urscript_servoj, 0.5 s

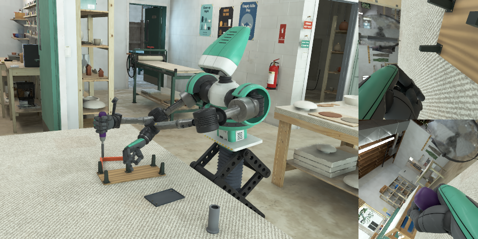R joints 57 20 -40 71 127 -25 9, 674 27 303, -1 99 12, 100 0 9, 0, tips 35 63 103, 20 35 71, 5 36 68, -9 33 63, -22 32 60. L joints 93 15 -106 90 34 -89 57, 571 58 92, 17 63 -76, -97 26 -1, 0, tips 21 -44 81, 17 -48 124, 6 -44 74, -10 -40 66, -22 -39 60. Torso joints 227. Base. Camera 1080 1352 686, -48 -84 -25, -87 48 5
servoj([0.9866, 0.3453, -0.7021, 1.2422, 2.2176, -0.4282, 0.1620]) # right
rq_move(255) # right
set_thumb([0.035, 0.063, 0.103]) # right
set_index([0.020, 0.035, 0.071]) # right
set_middle([0.005, 0.036, 0.068]) # right
set_ring([-0.009, 0.033, 0.063]) # right
set_little([-0.022, 0.032, 0.060]) # right
servoj([1.6256, 0.2674, -1.8483, 1.5777, 0.5897, -1.5535, 0.9877]) # left
rq_move(255) # left
set_thumb([0.021, -0.044, 0.081]) # left
set_index([0.017, -0.048, 0.124]) # left
set_middle([0.006, -0.044, 0.074]) # left
set_ring([-0.010, -0.040, 0.066]) # left
set_little([-0.022, -0.039, 0.060]) # left
set_torso([0.227])
set_base([0.000, 0.000, 0.0000])

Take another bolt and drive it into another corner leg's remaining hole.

servoj([0.9438, 0.3084, -0.6692, 1.2115, 2.2165, -0.4525, 0.0937]) # right
set_thumb([0.034, 0.065, 0.102]) # right
set_index([0.022, 0.045, 0.055]) # right
set_middle([0.007, 0.045, 0.057]) # right
set_ring([-0.011, 0.044, 0.055]) # right
set_little([-0.022, 0.042, 0.049]) # right
servoj([1.6258, 0.2678, -1.8484, 1.5790, 0.5894, -1.5542, 0.9884]) # left
set_index([0.017, -0.048, 0.125]) # left
set_middle([0.006, -0.043, 0.074]) # left
